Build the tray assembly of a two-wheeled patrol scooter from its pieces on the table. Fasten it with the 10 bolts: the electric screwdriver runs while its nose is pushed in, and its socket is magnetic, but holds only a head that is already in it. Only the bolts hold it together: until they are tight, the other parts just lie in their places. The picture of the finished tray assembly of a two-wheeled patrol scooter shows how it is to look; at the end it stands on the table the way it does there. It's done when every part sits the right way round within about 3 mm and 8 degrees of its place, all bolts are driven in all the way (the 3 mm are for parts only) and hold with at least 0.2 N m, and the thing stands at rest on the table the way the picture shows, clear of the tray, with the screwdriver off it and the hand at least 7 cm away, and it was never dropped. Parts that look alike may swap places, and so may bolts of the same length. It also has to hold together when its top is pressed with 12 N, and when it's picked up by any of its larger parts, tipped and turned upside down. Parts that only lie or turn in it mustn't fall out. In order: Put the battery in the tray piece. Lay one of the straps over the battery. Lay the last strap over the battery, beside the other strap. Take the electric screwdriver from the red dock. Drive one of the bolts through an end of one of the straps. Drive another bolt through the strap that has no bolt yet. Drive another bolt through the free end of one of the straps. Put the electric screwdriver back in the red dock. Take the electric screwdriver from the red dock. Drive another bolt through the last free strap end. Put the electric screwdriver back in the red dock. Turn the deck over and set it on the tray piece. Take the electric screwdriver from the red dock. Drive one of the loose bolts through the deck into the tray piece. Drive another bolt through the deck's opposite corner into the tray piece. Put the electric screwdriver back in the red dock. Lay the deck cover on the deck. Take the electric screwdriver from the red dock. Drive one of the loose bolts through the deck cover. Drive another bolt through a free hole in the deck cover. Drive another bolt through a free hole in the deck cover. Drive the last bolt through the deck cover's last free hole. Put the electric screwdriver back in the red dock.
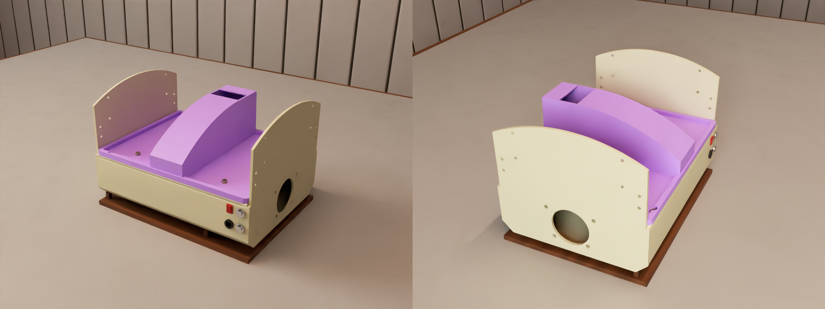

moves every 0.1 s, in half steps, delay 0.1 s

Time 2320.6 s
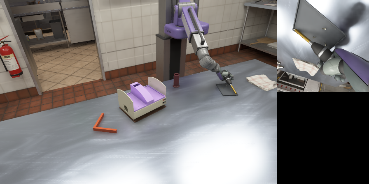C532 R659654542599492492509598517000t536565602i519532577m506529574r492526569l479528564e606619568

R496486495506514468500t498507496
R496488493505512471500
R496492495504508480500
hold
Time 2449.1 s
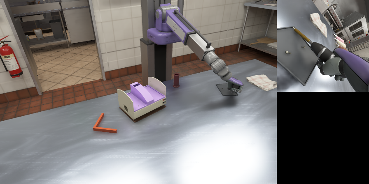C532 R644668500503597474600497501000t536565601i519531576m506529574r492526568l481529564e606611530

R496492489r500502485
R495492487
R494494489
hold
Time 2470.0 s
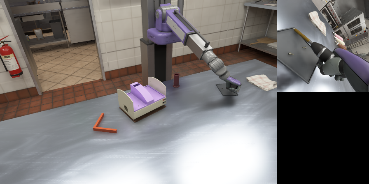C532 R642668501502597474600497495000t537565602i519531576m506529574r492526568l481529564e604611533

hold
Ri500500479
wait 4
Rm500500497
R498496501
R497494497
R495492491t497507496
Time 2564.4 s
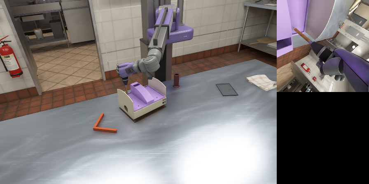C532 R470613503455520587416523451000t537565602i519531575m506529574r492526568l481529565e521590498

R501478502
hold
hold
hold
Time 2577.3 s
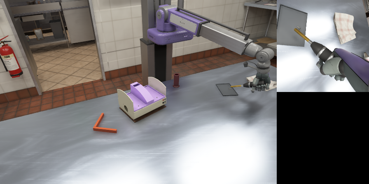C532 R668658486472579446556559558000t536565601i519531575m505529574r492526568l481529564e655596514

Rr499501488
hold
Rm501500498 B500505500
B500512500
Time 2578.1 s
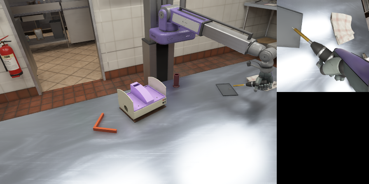C532 R673658487472579446555560558000t536565601i519531575m506529574r492526568l481529564e660596516

hold
Rm500500498l504502498
hold
hold
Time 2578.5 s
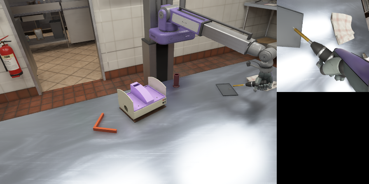C532 R672658487472579446556559558000t536565601i519531575m505529574r492526568l481529565e659596516

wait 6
Rm499500498l504501497
hold
R499502503
R501520504499500498500m500500498
R501528504
R501518502
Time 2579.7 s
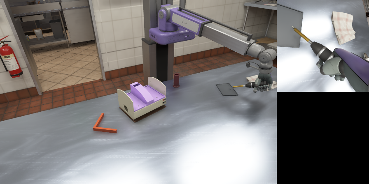C532 R672661488472579445556559558000t536565601i519531575m505529574r492526568l481529564e659599516

R499504503
Rm501500498r500501488l504501498
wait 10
Rr499501488
Rm499500498
hold
hold
hold
hold
Rt497506497m501500498
hold
Ri500500481
hold
hold
hold
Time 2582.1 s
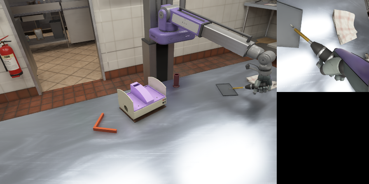C532 R673662488472579445556559558000t536566601i519531575m505529574r492526568l481529565e660600516

hold
hold
hold
Ri501500481
hold
hold
Rl504500498
Rm500500498
Rt498506496
hold
Rl504501498
hold
hold
hold
Rl504502498
hold
Rm499500498
hold
hold
hold
hold
Rm501500498r500501488
hold
Ri501500480
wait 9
Rr499501488
hold
hold
hold
hold
R497498503
R494502506
R491508511503500501500
R491510510
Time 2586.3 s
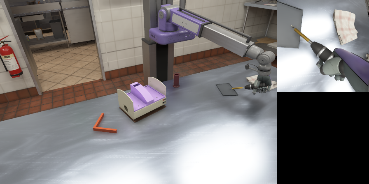C532 R672664489472579446556559558000t536566601i519531575m506529574r492526568l481529565e659601517

R492508507
R494504506
R492500509
R491498510
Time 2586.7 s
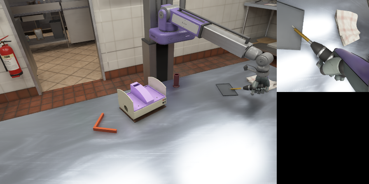C532 R671665490472579446556559558000t536566601i519531575m506529574r492526568l481529565e658603518

R487496511
R484496514t498505497
R479496518
R475496521
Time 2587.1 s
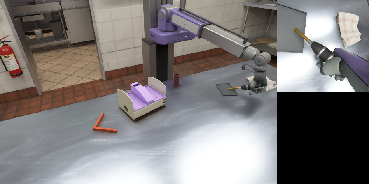C532 R668665492472579446556559558000t536565601i519531575m506529574r492526568l481529565e655603521

R474496524
R474496524
R474496524
R474496524
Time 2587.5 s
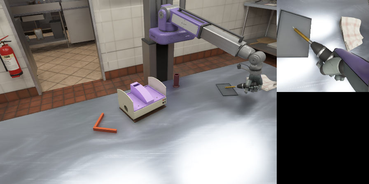C532 R663665497472579446556559558000t536565601i519531575m506529574r492526568l481529565e651603525

R474496524
R476496523
R475496521502502499500i501500481
R475496519
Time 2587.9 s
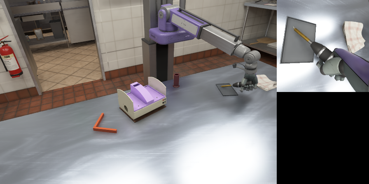C532 R658665501472579446556559558000t536565601i519531575m506529574r492526568l481529565e646603529

R473496513500506500500
R472496503500514500500
R470496493502520499500
R469496489502522499500
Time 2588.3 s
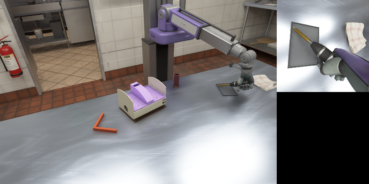C532 R653665502468580449561559553000t536565601i519531575m506529574r492526568l481529565e642602530

R468496488500522500500m499499498
R471496489500522500500
R471496489500524500500
R471496489500524500500m500500498l504501497
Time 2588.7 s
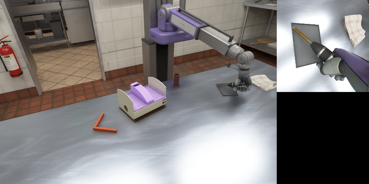C532 R647665500460580455568559543000t536565601i519531575m505528574r492526568l481529565e638602528

R470496491500522500500
R470496493500522500500
R469496496500522500500t498506497m501500498
R470496498500522500500
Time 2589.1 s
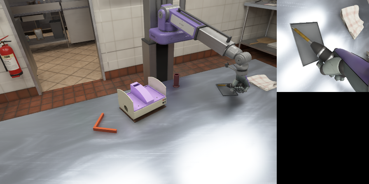C532 R641665499453580461574559532000t536565601i519531575m505529574r492526568l481529564e634602526

R470496498500520500500
R472496497500520500500
R472496499500518500500
R475496500500518500500
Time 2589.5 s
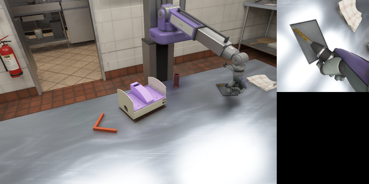C532 R635665498448579468578559521000t536565602i519531575m506529574r492526568l481529564e630602526

R475496502500516500500
R480496505500512500500
R487496506
R493496504501504497500
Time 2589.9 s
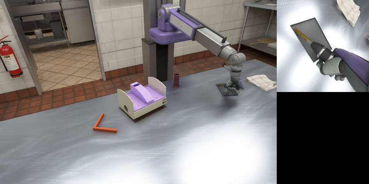C532 R632665499446579472579559514000t536565602i519531575m506529574r492526568l481529564e627602526

hold
hold
Rm500501498
hold
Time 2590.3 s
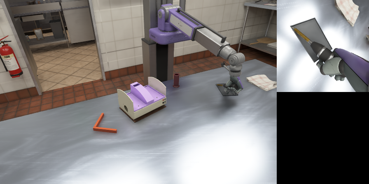C532 R631665499446580473580559514000t536565602i519531575m506529574r492526568l481529564e626602526

Rl504501498
hold
hold
hold
R497496505
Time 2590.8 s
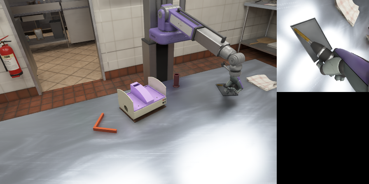C532 R631665499446580473580559514000t536565602i519531575m506529574r492526568l481529564e626602526

R498496507
R498498507m499500498
hold
hold
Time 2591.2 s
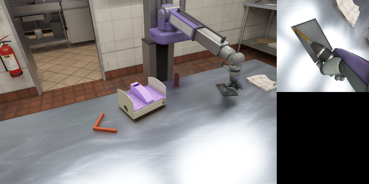C532 R631666500446580473580559514000t536565602i519531575m505529574r492526568l481529565e626602527

Rm500499498
hold
hold
Rm501500498
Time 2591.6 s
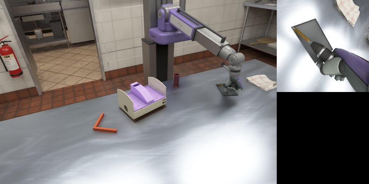C532 R631666500446580474580559514000t536565602i519531575m505529574r492526568l481529564e626602527

hold
hold
hold
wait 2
R497496503
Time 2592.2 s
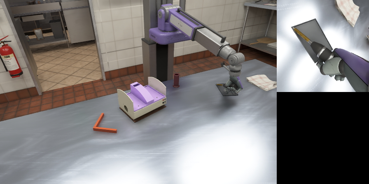C532 R631666500446580474580559514000t536565602i519531575m506529574r492526568l481529564e626602527

hold
R497496503498500501500
R496496501497502505500
R494494502498506511500i500500481
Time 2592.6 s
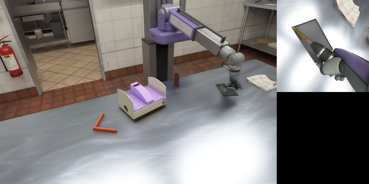C532 R631665500445579473579559513000t536565602i519531575m506529574r492526568l481529565e626602527

R492494503497508516500
R492492503496508518500
R491490503495510523500
R490490501493512528500m499500498
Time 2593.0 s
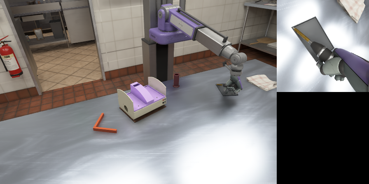C532 R630664500435572475573568508000t536565602i519531575m506529574r492526568l481529565e632603527

R490488501493514530500
R491488503494514532500
R489486504494514532500
R491486505492514532500
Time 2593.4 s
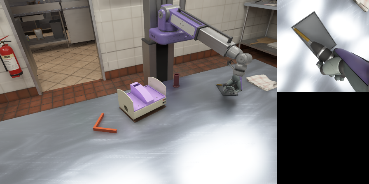C532 R627662501420556480557582499000t536565602i519531575m505529574r492526568l481529565e640605527

R491486505491514530500i501500481
R492486507494514532500m501500498
R492486507494514532500l503502497
R494486506494514532500
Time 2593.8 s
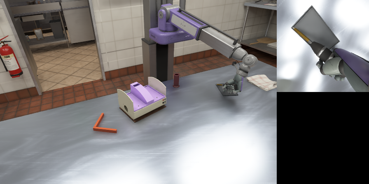C532 R625659502408536487537592490000t536565602i519531575m505529574r492526568l481529565e649609527

R495486504493514530500
R495488504494512527500
R496492501495508516500l504501498
hold
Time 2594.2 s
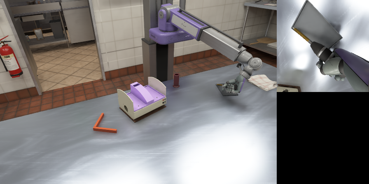C532 R624656503402517495517597484000t536565602i519531575m506529574r491526568l481529564e655613525

R496496501500500500500
hold
Rt497505496r500502488
hold
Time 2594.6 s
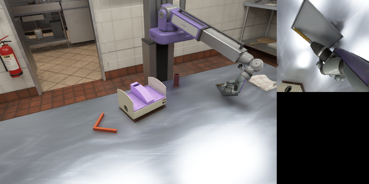C532 R624656503401515496516597483000t536566601i519531575m506529574r492526568l481529564e655613525

hold
Rl504500498
Rt498505498m500501498
Rr500501488
R498496501
R499496498
R501494496
R499492492m500500498
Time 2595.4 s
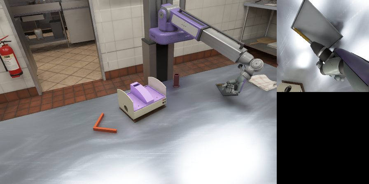C532 R625656502401515495516597483000t536565602i519531575m506529574r492526568l481529565e655613524

R501492489l504501497
R501494489
R500494494
hold
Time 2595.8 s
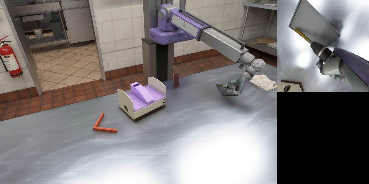C532 R625655500401515495516597483000t536565602i519531575m506529574r492526568l481529564e656613522

Rm500499498r499501488
hold
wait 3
Rl504502498
hold
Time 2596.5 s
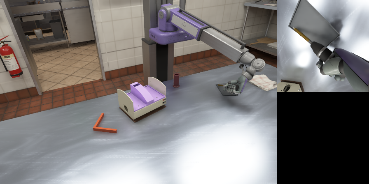C532 R625655500401515495516597483000t536565602i519531575m506529574r492526568l481529564e656613522

hold
hold
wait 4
Rm500500499
hold
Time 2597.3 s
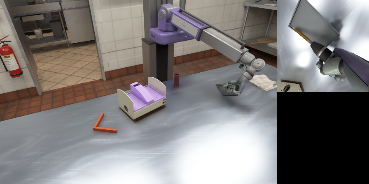C532 R625655500401515495516597483000t536565602i519531575m505529574r492526568l481529565e656613522

hold
hold
Rl504501498
Rt498505497
hold
Rm500500498
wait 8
Rm500501498
Rl504501497
hold
Rm500500498
hold
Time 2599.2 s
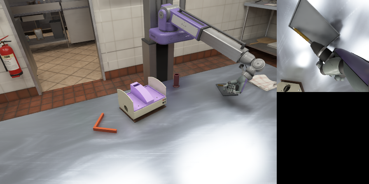C532 R625655500401515495516597483000t536565602i519531575m505529574r492526568l481529564e656613522

hold
hold
hold
hold
Ri501500480r500501488
Rm500499498
hold
Rt498506497
Rl504501498
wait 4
Rr499501488
hold
hold
hold
Rm500500498
hold
hold
hold
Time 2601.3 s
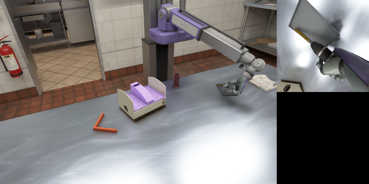C532 R625655500401515495516597483000t536565602i519531575m505529574r492526568l481529564e656613522

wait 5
Rt498506496m501501498
hold
hold
Rm500500498
hold
